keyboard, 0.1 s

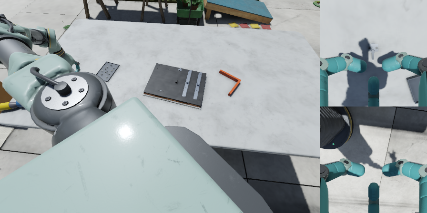R 499 355 -99, 0 100 -1, 87 0 -49, 30, tips 0 -23 133, 20 12 133, -20 12 132. L -485 595 562, 1 100 -1, 22 0 98, 26, tips 0 22 130, 17 -10 128, -18 -10 129. Base. Head 50 59. Camera 1385, 0 85 52, 100 0 0

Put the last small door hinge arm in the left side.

R> x1 L> f2 x26 thumb 0 -3 -1 index -2 1 -1 middle 2 1 -1
